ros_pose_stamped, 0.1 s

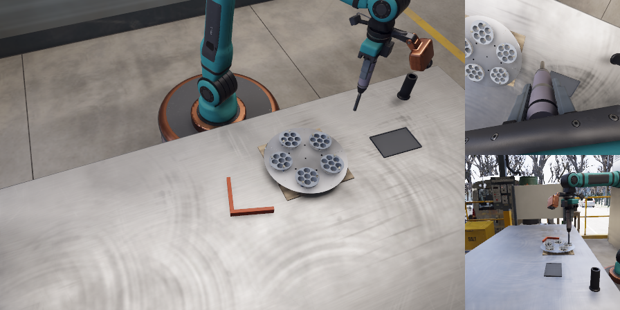R 435 475 272, 0 1 -100, -81 59 0, 33. Base. Camera 1384 87 1046, -63 -1 -78, -2 100 0
pose: {position: {x: 0.4346, y: 0.4749, z: 0.2723}, orientation: {x: -0.451, y: 0.893, z: 0.002, w: 0.003}}
gripper: {position: 0.0330}
base: {forward: 0.0000, left: 0.0000, turn_left: 0.000}

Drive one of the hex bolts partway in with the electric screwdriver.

pose: {position: {x: 0.4714, y: 0.4275, z: 0.2659}, orientation: {x: -0.451, y: 0.892, z: 0.001, w: 0.003}}
gripper: {position: 0.0006}
base: {forward: 0.0000, left: -0.0001, turn_left: 0.000}
